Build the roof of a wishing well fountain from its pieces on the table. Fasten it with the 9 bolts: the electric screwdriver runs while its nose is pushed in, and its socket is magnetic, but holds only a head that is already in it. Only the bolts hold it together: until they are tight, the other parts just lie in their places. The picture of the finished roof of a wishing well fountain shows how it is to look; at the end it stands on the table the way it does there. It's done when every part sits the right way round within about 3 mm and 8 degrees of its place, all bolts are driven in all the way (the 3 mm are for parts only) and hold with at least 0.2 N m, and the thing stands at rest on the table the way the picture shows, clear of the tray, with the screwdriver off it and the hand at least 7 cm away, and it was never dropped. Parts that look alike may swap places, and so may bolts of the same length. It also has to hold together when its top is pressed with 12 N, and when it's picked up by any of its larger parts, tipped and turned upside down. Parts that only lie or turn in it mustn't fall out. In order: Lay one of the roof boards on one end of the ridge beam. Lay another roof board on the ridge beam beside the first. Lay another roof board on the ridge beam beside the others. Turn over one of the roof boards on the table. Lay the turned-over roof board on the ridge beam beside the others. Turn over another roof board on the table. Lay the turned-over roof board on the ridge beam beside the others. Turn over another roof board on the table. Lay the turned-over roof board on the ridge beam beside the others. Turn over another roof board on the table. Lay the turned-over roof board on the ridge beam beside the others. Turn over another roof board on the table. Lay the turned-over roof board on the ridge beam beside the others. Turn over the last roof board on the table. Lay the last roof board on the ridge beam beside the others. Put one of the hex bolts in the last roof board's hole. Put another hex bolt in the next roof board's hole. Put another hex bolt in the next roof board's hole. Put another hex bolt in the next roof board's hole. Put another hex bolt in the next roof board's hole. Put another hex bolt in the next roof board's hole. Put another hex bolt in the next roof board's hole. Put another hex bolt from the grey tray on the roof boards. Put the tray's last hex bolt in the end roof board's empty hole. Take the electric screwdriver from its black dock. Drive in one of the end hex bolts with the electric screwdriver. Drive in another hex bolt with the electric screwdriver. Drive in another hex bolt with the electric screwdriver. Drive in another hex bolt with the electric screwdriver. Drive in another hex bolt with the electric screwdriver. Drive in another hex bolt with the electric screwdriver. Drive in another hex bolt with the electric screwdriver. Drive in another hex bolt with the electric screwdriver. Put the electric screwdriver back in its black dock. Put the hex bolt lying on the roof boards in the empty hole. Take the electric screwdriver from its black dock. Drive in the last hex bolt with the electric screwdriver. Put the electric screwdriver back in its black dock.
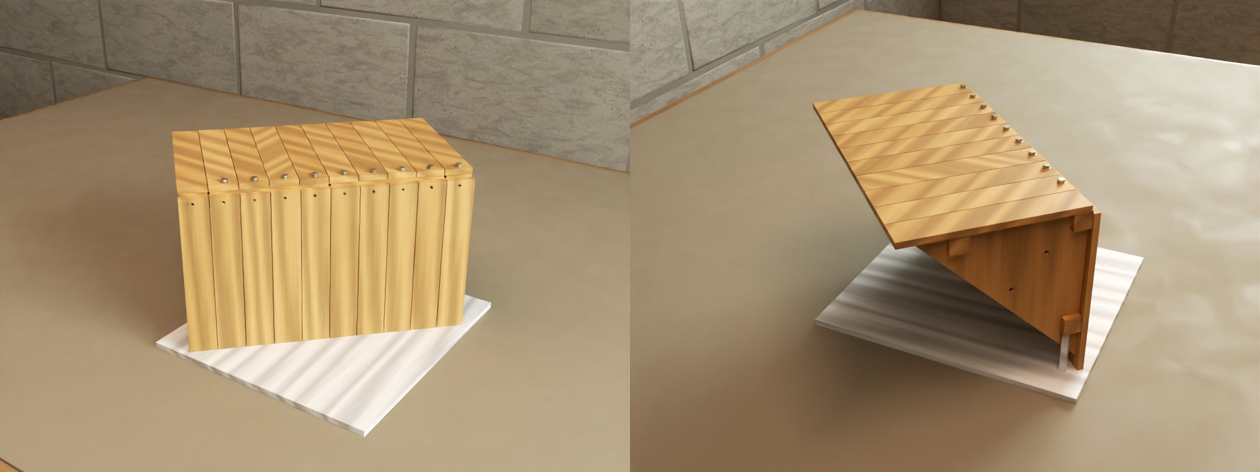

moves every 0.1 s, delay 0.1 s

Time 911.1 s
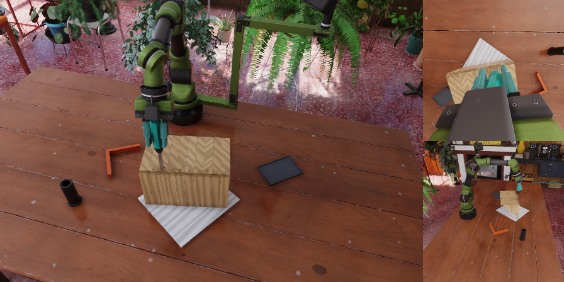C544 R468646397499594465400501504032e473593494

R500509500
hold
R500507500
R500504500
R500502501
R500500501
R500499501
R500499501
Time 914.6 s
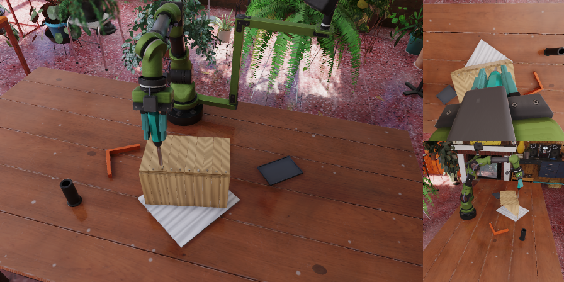C544 R468638396499594466400501504032e473594492

R500506504
R500508504
R500508503
R500506501
R500505501
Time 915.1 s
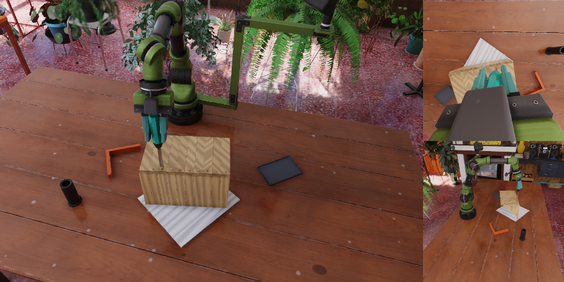C544 R468642397499594466400501504032e473593494

R500504501
R500503501
R501502500
R501501500
R500501500
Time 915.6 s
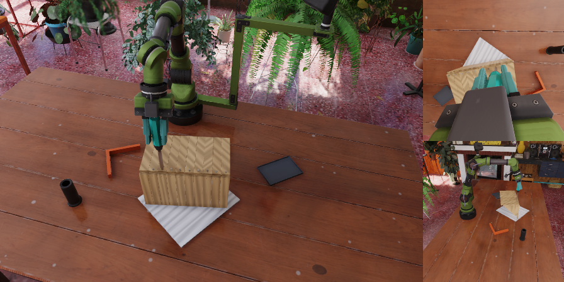C544 R468644397499594466400501504032e473593494

hold
hold
R500501500
hold
R500503500
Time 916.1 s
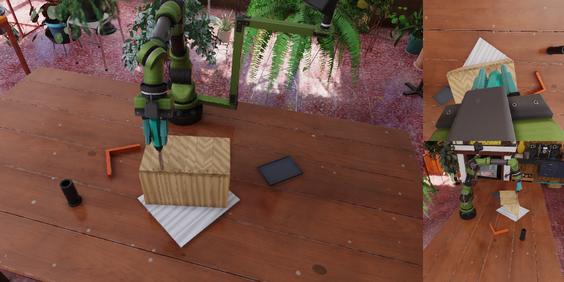C544 R468645397499594466400501504032e473593494

R500504500
R499505500
R499506500
hold
R500505500
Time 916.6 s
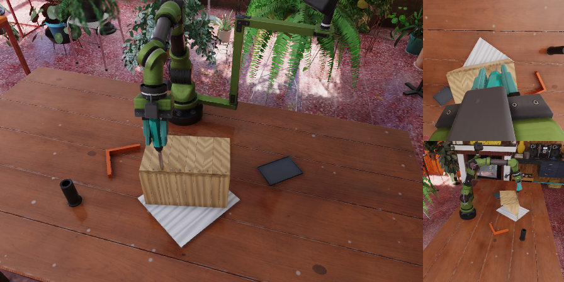C544 R468645397500594466400501504032e473593494

R500505499
hold
R500505500
hold
hold
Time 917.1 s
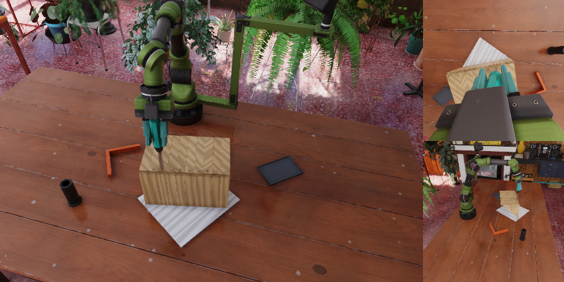C544 R468645397499594466400501504032e473593494

hold
hold
R499505500
hold
hold
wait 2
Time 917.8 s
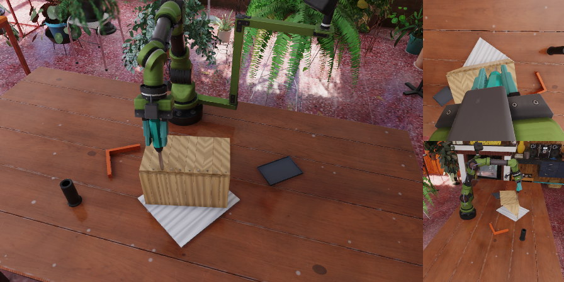C544 R468645397500594466400501504032e473593494

hold
hold
R500506499
hold
hold
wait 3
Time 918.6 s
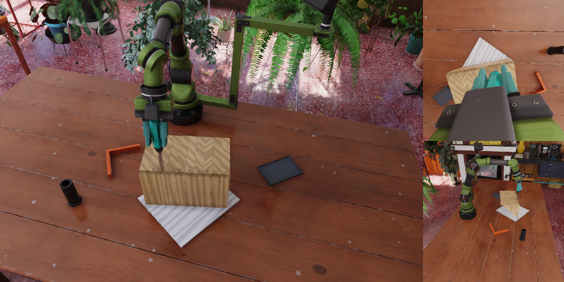C544 R468646397499594466400501504032e473593494

R500506500
hold
hold
R500506499
hold
hold
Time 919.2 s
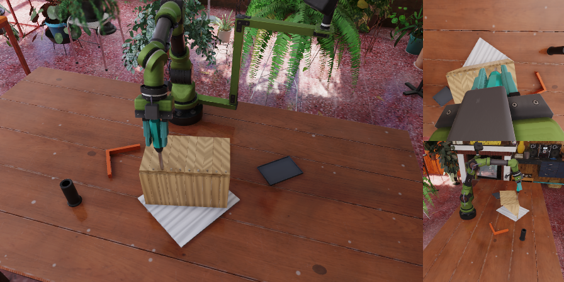C544 R468646397499594466400501504032e473593494

R500507500
hold
hold
hold
hold
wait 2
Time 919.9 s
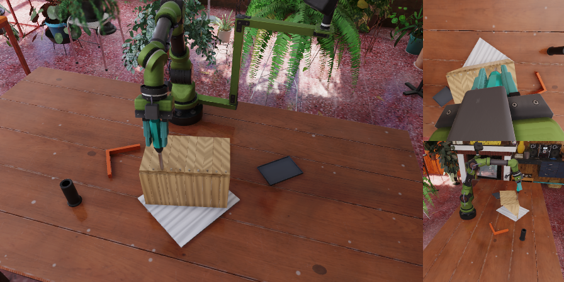C544 R468646397499594466400501504032e473593494

hold
R500508499
hold
hold
hold
R499509500
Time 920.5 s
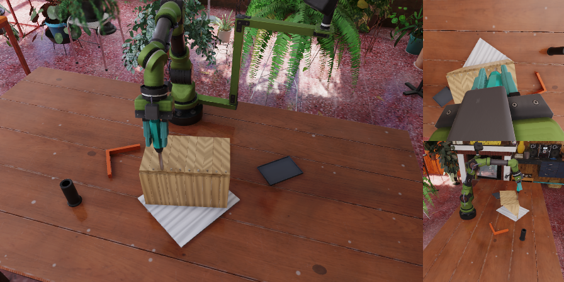C544 R468646397499594466400501504032e473593494

hold
hold
R500509500
hold
hold
R500507500
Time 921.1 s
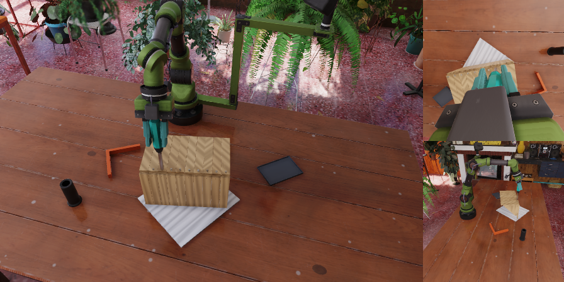C544 R468646397500594465400501504032e473593494

R500505500
R500502500
R500500501
R500499501
R500499501
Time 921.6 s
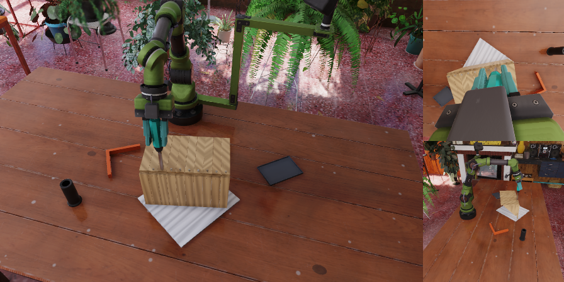C544 R468645397499594466400501504032e473593494

R500493500
R500483500
R506481499
R515488497
R519495495
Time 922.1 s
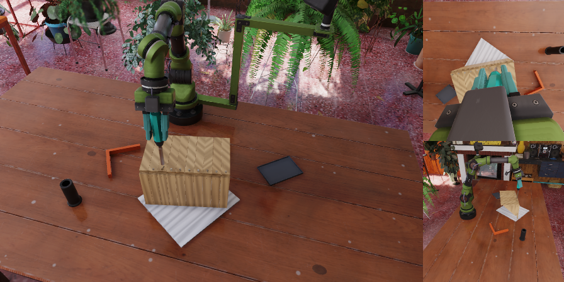C544 R471639397499594466400501504032e474594493

R516497495
R510498497
hold
R501499500
hold
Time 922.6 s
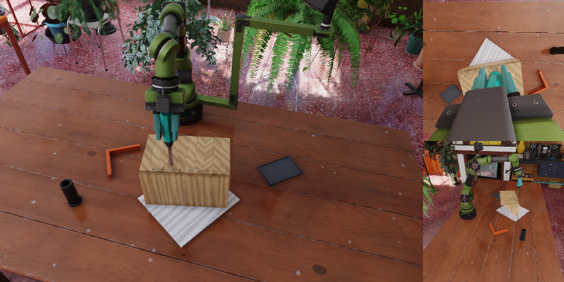C544 R476638396499594466400501504032e475594492

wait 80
R499502502
R498506503
R497508503
R498508502
R499507501
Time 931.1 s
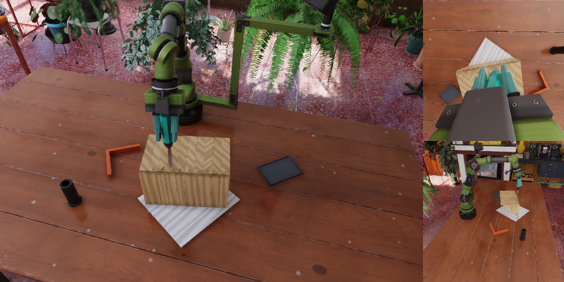C544 R475641397499594466400501504032e475594493

R500505500
R500504500
R500503500
R500502500
R501502500
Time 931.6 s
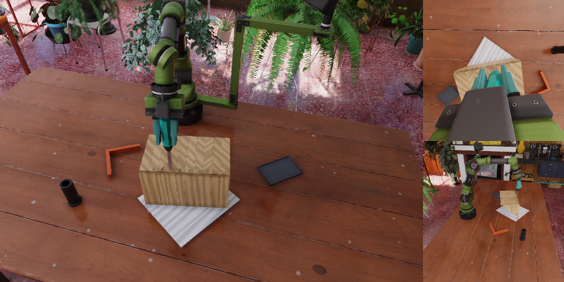C544 R475644396499594466400501504032e475593494

hold
R501501499
hold
R501502500
R500503500
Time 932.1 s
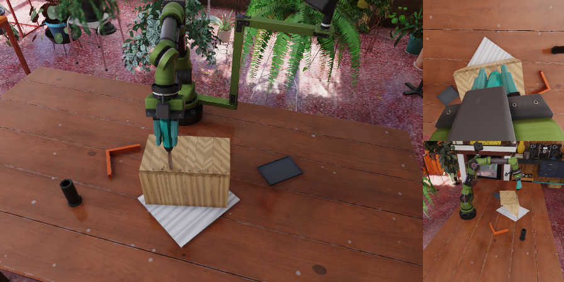C544 R475644396499594466400501504032e475594493

R500504500
R500505500
R500506500
R500507500
R500507499
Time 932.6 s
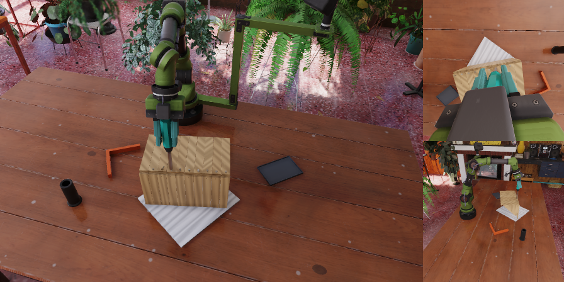C544 R475645396499594466400501504032e475594493

hold
hold
hold
R500506500
hold
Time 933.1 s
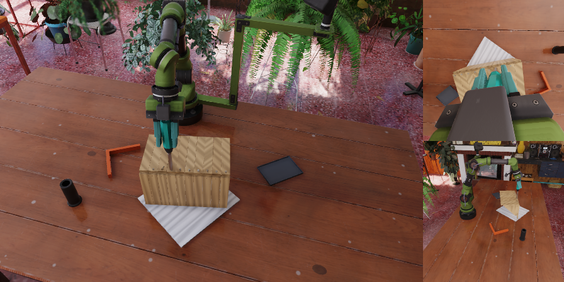C544 R475645396499594466400501504032e475594493

hold
hold
R499505499
hold
hold
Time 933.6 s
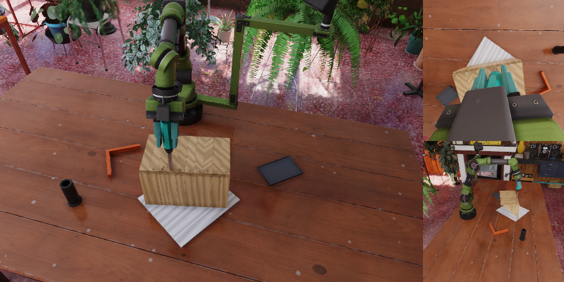C544 R475646396499594466400501504032e475594493

hold
hold
hold
hold
hold
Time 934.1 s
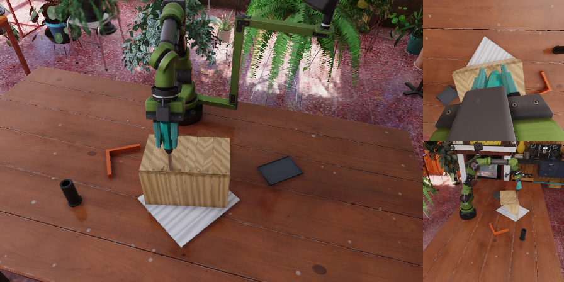C544 R475646396500594467400501504032e475594493

hold
R500504499
hold
R500505499
hold
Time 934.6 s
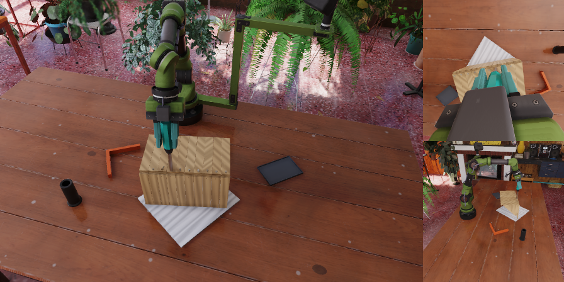C544 R475646396499594467400501504032e475594493

hold
hold
hold
hold
R500505500
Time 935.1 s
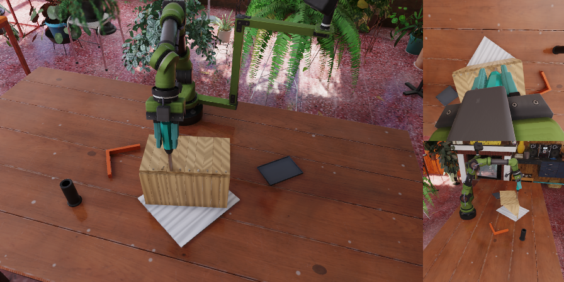C544 R475646396499594467400501504032e475594493

hold
hold
R500505499
hold
hold
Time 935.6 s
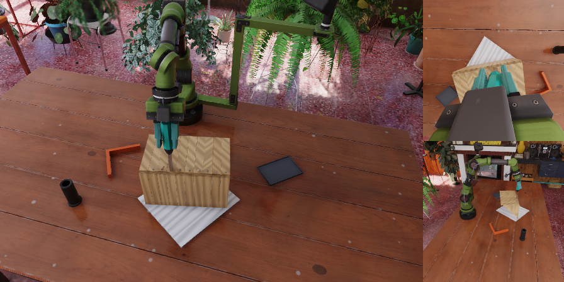C544 R475647396499594467400501504032e475594493

hold
hold
hold
hold
hold
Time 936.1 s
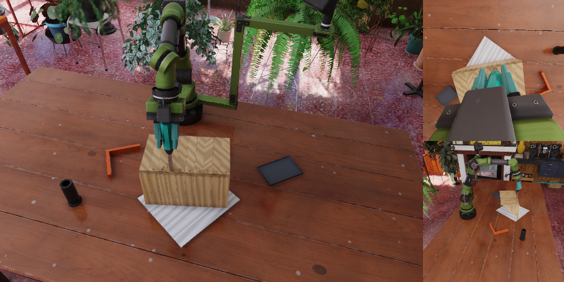C544 R475647396499594467400501504032e475594493

R500505499
hold
hold
hold
hold
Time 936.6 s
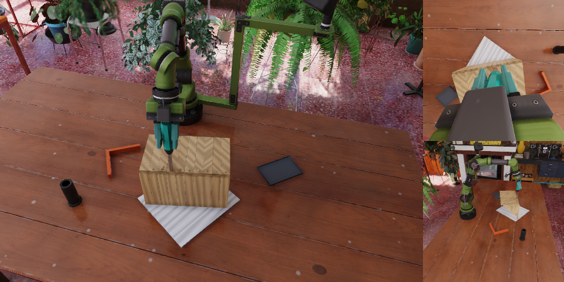C544 R475647396499594467400501504032e475594493

R500505499
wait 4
R500503499
R500501499
R500499499
R500498499
